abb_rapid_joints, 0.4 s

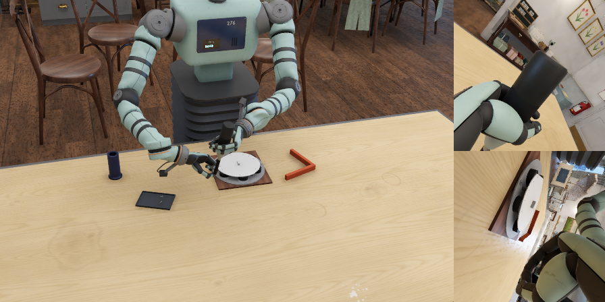R joints 39 36 -27 67 132 -75 -132, 565 -148 85, 66 56 -50, -64 77 0, 0, tips 15 33 90, 16 44 92, 6 36 59. L joints 50 4 -36 69 51 -24 93, 587 -165 219, 3 -100 -3, -96 -4 27, 0, tips 12 -36 103, 19 -49 103, 4 -42 103. Torso joints 265. Base. Camera 1899 -515 1050, -81 24 -53, 28 96 2
T_ROB_R: MoveAbsJ [38.5,35.9,-27.5,67.2,132.3,-75.3,-132.1], vmax, fine, tool0;
T_ROB_R: g_MoveTo 0.0;
T_ROB_R: Set_thumb [14.8,32.9,90.4];
T_ROB_R: Set_index [15.8,44.0,91.8];
T_ROB_R: Set_middle [5.5,36.3,59.3];
T_ROB_L: MoveAbsJ [50.5,4.1,-36.1,68.7,51.3,-24.2,92.6], vmax, fine, tool0;
T_ROB_L: g_MoveTo 0.0;
T_ROB_L: Set_thumb [12.2,-36.2,102.6];
T_ROB_L: Set_index [19.3,-49.4,103.0];
T_ROB_L: Set_middle [4.5,-41.8,103.1];
Set_torso [264.9];
Set_base [0.0,0.0,0.0];

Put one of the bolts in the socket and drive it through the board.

T_ROB_R: MoveAbsJ [38.8,35.9,-27.3,66.9,132.6,-75.7,-132.0], vmax, fine, tool0;
T_ROB_R: Set_thumb [15.2,34.0,90.6];
T_ROB_R: Set_index [15.8,42.5,90.5];
T_ROB_R: Set_middle [5.5,36.5,58.7];
T_ROB_L: MoveAbsJ [50.4,4.0,-36.0,68.8,51.1,-24.5,92.8], vmax, fine, tool0;
T_ROB_L: Set_thumb [12.7,-45.9,98.9];
T_ROB_L: Set_index [18.9,-46.1,102.2];
T_ROB_L: Set_middle [4.3,-38.8,101.9];
